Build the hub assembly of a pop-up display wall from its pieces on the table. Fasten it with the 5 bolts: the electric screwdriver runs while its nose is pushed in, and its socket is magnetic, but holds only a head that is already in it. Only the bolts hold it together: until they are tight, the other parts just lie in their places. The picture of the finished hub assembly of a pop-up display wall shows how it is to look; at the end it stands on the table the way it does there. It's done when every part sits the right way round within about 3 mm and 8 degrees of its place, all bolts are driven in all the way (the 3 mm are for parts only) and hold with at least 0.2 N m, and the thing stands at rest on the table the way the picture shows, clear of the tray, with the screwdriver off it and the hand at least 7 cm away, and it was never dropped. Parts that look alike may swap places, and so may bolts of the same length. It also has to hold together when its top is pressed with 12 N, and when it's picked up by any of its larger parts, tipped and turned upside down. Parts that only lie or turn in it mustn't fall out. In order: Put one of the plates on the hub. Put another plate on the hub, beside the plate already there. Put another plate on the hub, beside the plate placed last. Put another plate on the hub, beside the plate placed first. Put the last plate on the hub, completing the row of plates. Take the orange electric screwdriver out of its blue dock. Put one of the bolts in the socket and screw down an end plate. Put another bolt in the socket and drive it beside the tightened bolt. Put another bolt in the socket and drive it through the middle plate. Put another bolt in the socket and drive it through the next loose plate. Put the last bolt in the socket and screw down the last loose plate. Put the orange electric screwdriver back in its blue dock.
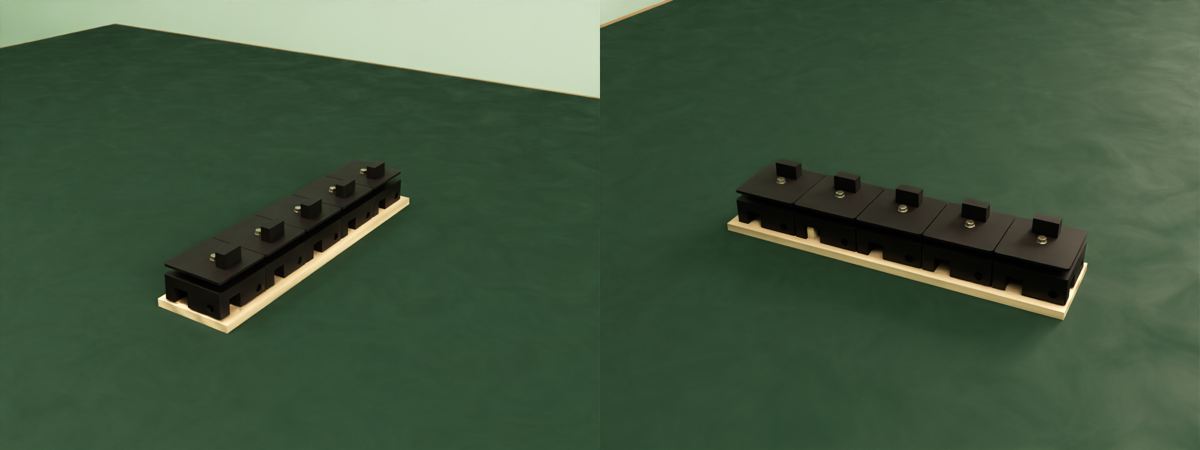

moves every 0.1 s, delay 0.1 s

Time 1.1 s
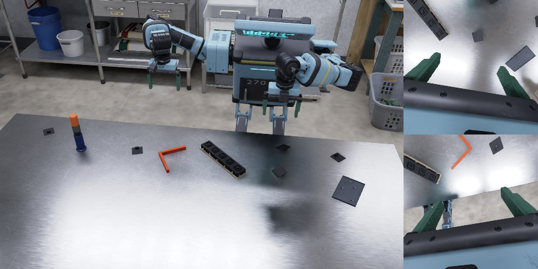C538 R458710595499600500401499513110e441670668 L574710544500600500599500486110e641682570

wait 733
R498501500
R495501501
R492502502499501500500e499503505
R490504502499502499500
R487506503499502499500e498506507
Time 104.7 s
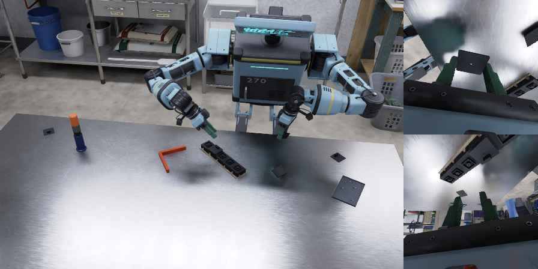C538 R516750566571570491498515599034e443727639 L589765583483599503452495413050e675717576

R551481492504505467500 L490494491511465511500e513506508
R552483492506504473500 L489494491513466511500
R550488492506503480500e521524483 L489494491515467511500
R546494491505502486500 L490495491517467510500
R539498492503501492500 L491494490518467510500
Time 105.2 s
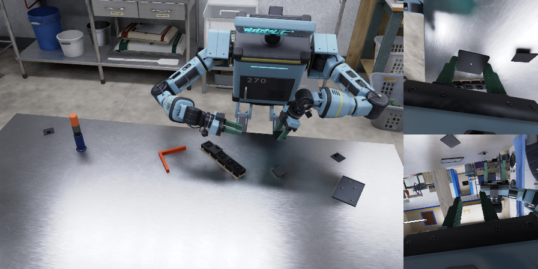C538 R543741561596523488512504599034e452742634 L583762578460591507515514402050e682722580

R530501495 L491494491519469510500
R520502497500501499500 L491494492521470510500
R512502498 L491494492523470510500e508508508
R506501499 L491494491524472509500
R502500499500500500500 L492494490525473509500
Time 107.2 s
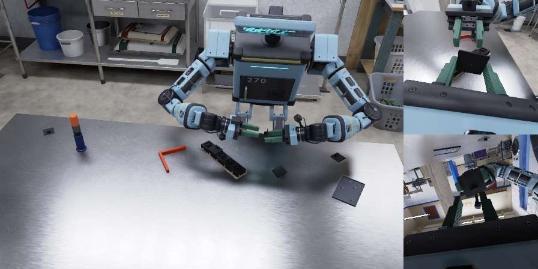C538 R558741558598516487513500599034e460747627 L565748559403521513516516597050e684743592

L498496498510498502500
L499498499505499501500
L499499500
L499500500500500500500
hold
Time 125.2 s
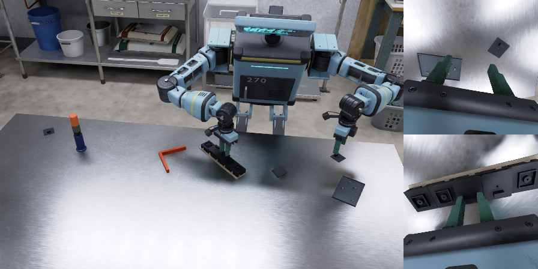C538 R524777566500600500438500578032e460720610 L644756550500600500561500579070e705708596

hold
R500498500
R500493501
R500488501
R500483500
R501480499
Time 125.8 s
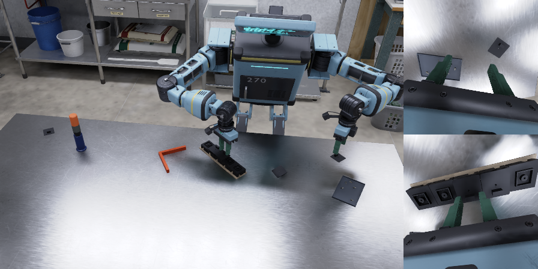C538 R524774567500600500438500578032e460718610 L644756550500600500561500579070e705708596

R501484500
R501491500
R500496500
hold
hold
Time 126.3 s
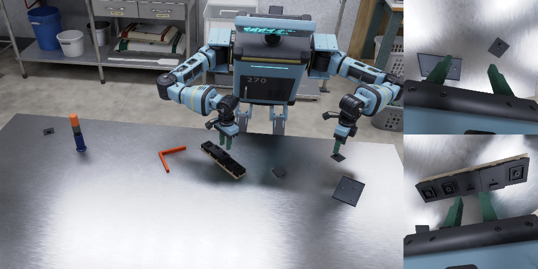C538 R524768566500600499438500578032e460716609 L644756550500600500561500579070e705708596

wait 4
B500499500
B501495500
B502491500
B504487500
B505483500
B505479500
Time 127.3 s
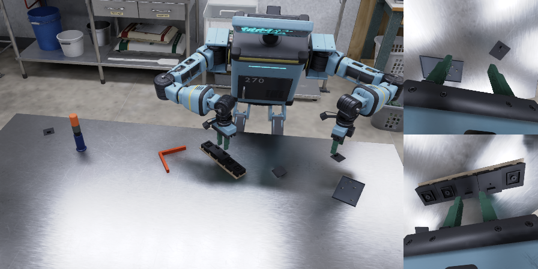C538 R521768566500600500438500578032e456716609 L641756550500600500561500579070e701708596

B506476500
B507473499
B507470499
B508467500
B509466500
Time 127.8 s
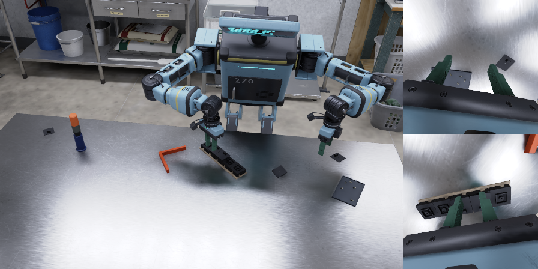C538 R505768564500600500438500579032e438716607 L625757548500600500561500579070e683708594

B509464500
B509463500
B509462500
B509462499
B509463499
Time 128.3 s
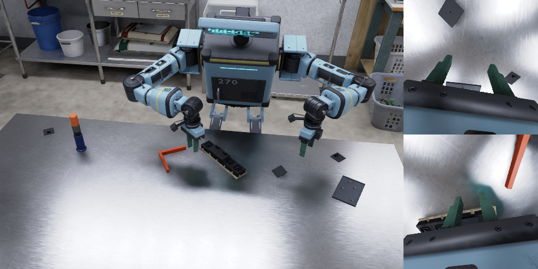C538 R486768562500600500438500579032e422716605 L606756546500600500561500579070e667708592

B509464500
B509464500
B509466500
B508468500
B507471500
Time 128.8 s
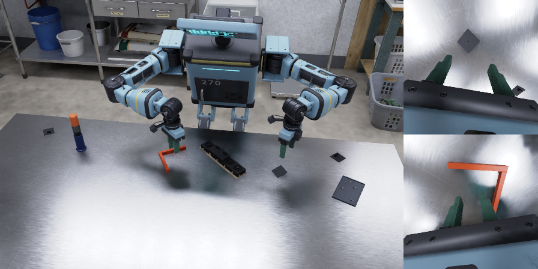C538 R466768560500600500438500579032e401716603 L585756544500600500562500579070e646708590

B507474499
B506477499
B505480500
B504484500
B503488500
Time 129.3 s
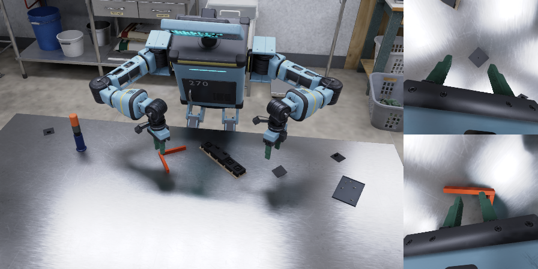C538 R450768559500600500438500579032e385716602 L570756542500600500562500579070e630708588

B502492500
B501496500
hold
hold
hold
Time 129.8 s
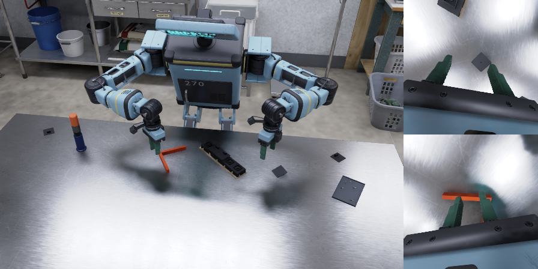C538 R447768558500600500438500579032e383716602 L567756542500600500562500579070e628708587

hold
hold
hold
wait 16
R500500500500500500505 L500500500500500500464
R496500503500501500500 L504501502
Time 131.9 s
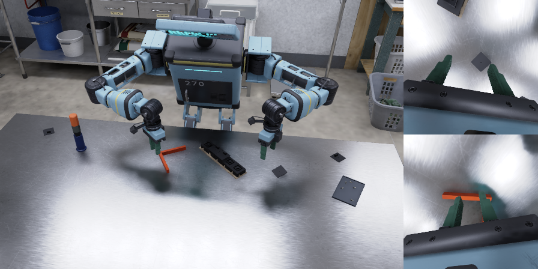C538 R448768558500600500438500579032e383716602 L567756542500600500562500579070e628708587

R491500507500504500500 L510502504500501500500
R482499514500508500497 L521504507500502500500
R472499522500511500500 L533505510500504500500
R465499529500514500500 L542505513500505500500
R462499533500516500500 L547504516500505500500
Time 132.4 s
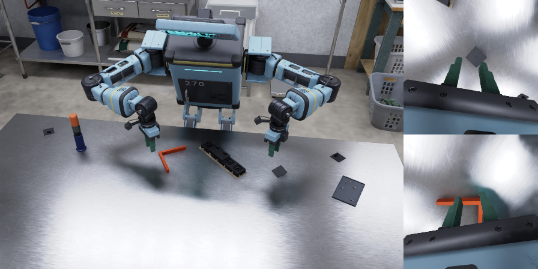C538 R440767564500600499447500585034e376715609 L576758545500600500564500577034e634708595

R461499534501517500500 L548504518500505500500
R461499534501517500500 L548506518500505500500
R461499533501517500500 L549506518500505500500
R460500532501518500500 L551505519500505500500
R459501532500518500500 L550504519500505500500
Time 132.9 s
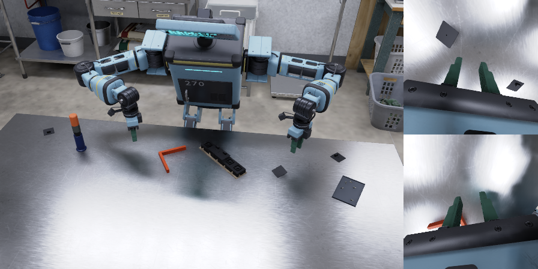C538 R417767584500600500480500598034e360710641 L605761555499600500572501569034e647703622

R459500532500517500500 L549504519500505499500
R458500533500517500500 L549506519500505499500
R458501534501517500500 L550507519500505500500e503493532
R458500533501517500500 L550509518501505500500
R459499532500517500500e509484551 L548511516500505500500
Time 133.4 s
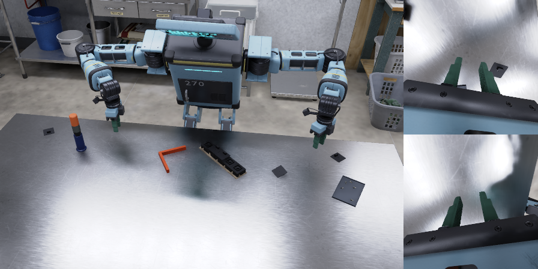C538 R394767602500600500513500599034e358699673 L632764565499600500578501562034e649698641

R457499530500517500500 L543516515500504499500
R456499527500518500500 L538521513500504499500
R453500522501518500500 L528524509
R451500515501518500500 L517523505500501500500
R449500511501518501500e505498510 L507518502500501500500
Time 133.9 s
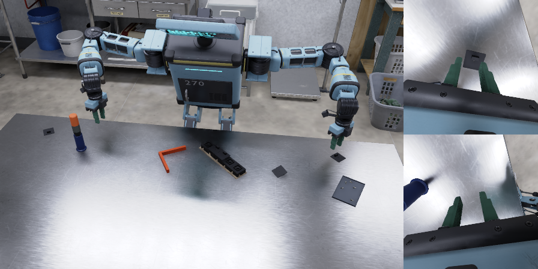C538 R369766616501600500545499589034e364693692 L652775572499600500582500557034e649696645

R448501507500517501500 L501512500
R447501503500517500500 L500506500
R446501499500516500500
R447502497500516501500
R447501495500516501500
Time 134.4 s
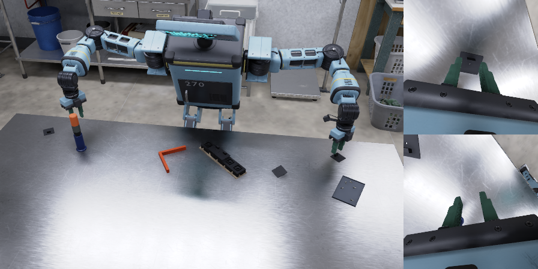C538 R343767619501600500569499573034e364694690 L653779573499600500583500556034e649697644

R448501493500516501500
R449503492500515501500
R453508493500514501500
R460515496500512501500
R471520498501509501500
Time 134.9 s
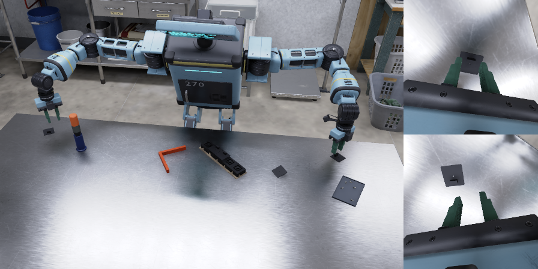C538 R315769615501600500587499550034e359699677 L653779573500600500583500556034e649697644

R482522499501505501500
R492519499500502501500
R498513500
R501507500
R500503500500500500500
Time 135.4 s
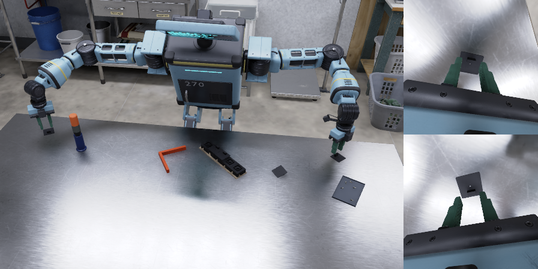C538 R306778615500600501591500541034e358703669 L653779572500600500583500556034e649697644

R500500500
hold
hold
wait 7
L500501500
L501504499
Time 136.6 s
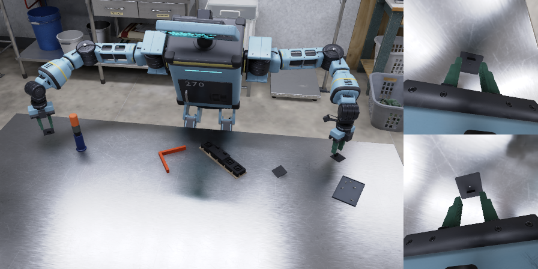C538 R306779615500600501591500541034e358703668 L653779572500600500583500556034e649697644

L502508498500500499500
L502511498
L501512499
L501510500
L501506500
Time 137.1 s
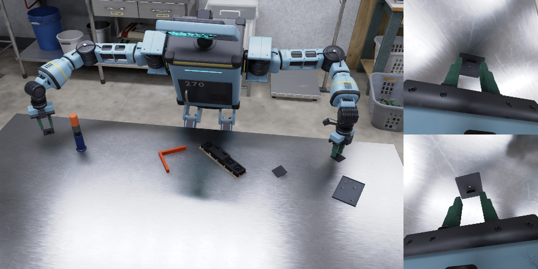C538 R306779615500600501591500541034e358703668 L654784572500600500583500556034e649698642

L500502500
hold
L500500499500500500466
hold
L500500500
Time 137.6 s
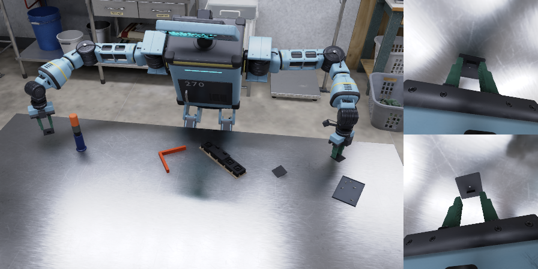C538 R306779615500600501591500541034e358703668 L654785572500600500583500556023e649698642

hold
hold
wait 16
L500496500
L500491500
L498480499
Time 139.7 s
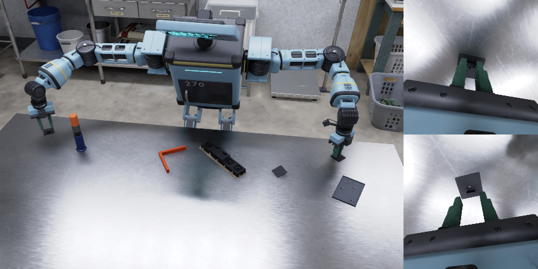C538 R306779615500600501591500541034e358703668 L654784572500600500583500556017e649698642

L494469498500502500500
L481466496500507500500
L466470494500512500500
L456478494500515500500
L453487494500517500500
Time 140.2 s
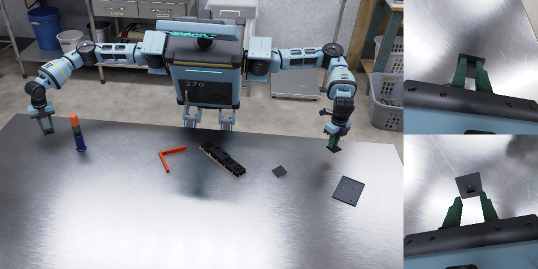C538 R306779615500600501591500541034e358703668 L643769570501600499589500545017e649696645

L451495494501518500500
L450499493501518500500
L450499493500518500500
L448499494500518501500
L448499494500517501500
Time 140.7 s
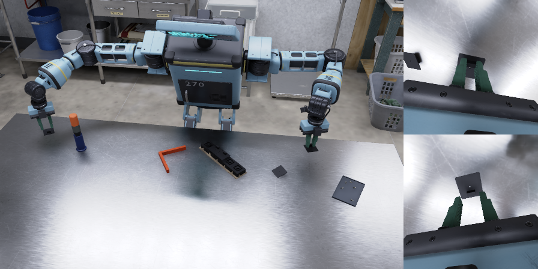C538 R306779615500600501591500541034e358703668 L616766566501600500599499512017e649698636

L449500493500517500500
L449500494500518500500e492512463
L448500495500518500500
L448500494500518500500e485510458
Re500503501 L450500493500518500500
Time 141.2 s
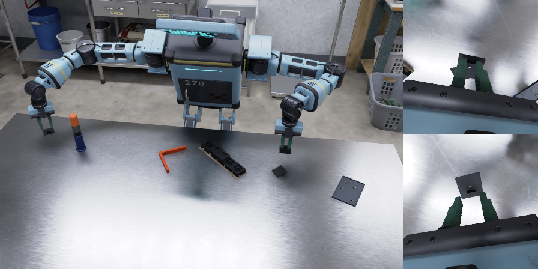C538 R306779615500600501591499541034e358702668 L585766562501600499597499476017e643707612

L451498492500518500500e478509456
L450500494500518500500
L450498491499518501500
L450501492500518500500
L449499491500518500500e462506458
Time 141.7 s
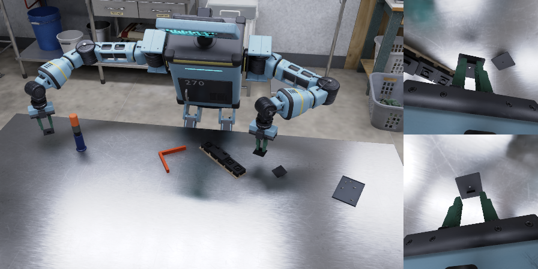C538 R306779615500600501591500541034e358702668 L561766558501600499585499447017e632711593

L449500491500517500500
L453502492500516500500
L458505494500515500500
L468511497500511500500
L479515499499507501500
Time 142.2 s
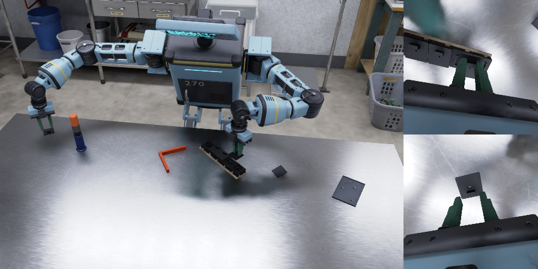C538 R306779615500600501591500541034e358703668 L534769554501600499564498423017e608716572

L490514500499504501500
L497510500
L500505500
hold
hold
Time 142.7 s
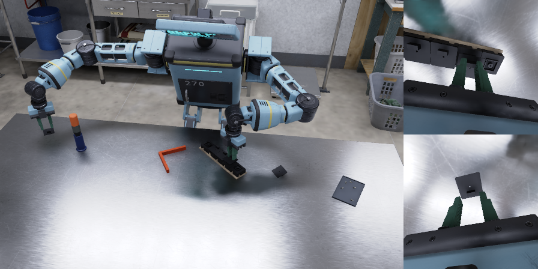C538 R306779615500600501591500541034e358703668 L531773554501600498561498421017e606719571

L500500500
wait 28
L501501500
L501502501501500499500
L501503502
L501503503
L501503503
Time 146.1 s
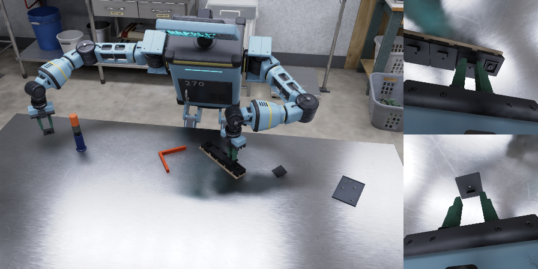C538 R306779615500600501591500541034e358703668 L532774554501600499561498421017e606719572

L501504501
L501504500
L500504500
L500504501
L500503501
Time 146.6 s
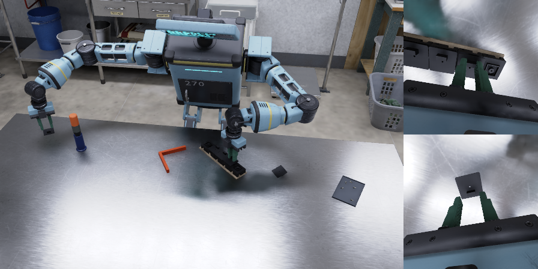C538 R306779615500600501591500541034e358703668 L532776555501600499561498421017e606720572

L500502501
L500502501
L500502501
L500500500
hold
hold
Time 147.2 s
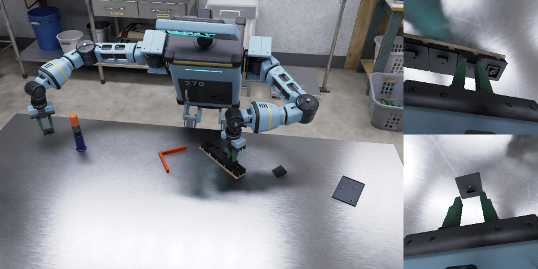C538 R306779615500600501591500541034e358703668 L532777555501600499561498421017e606721572

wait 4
L500500501
hold
L500500501
L500500501
hold
hold
hold
